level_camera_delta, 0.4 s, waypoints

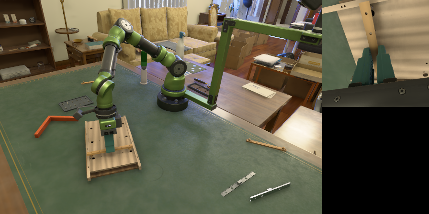R -152 506 527, 5 98 -18, -31 19 93, 12. Camera 1331, 3 53 85, 100 -5 0

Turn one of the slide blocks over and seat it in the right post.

R502512502498500499489
